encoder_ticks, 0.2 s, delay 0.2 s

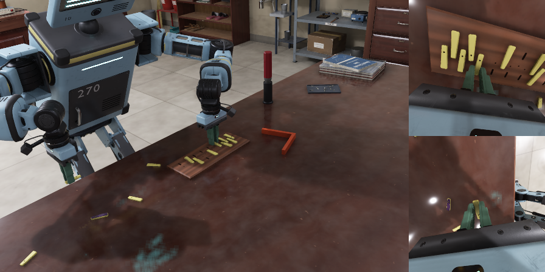R joints 121 67 -94 119 -91 87 -37, 439 -321 102, -1 0 -100, -100 0 1, 12. L joints 106 41 -87 99 -102 85 61, 519 201 25, 0 0 -100, 4 -100 0, 12. Torso joints 359. Base. Camera 1442 -632 731, -67 57 -48, 68 73 -8
3423,2808,979,3407,1007,3037,1623,12,3257,2514,1055,3179,891,3016,2738,12,359,0,0,2048

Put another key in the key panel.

3423,2808,980,3408,1007,3037,1623,0,3256,2514,1054,3179,890,3015,2738,24,359,0,0,2048
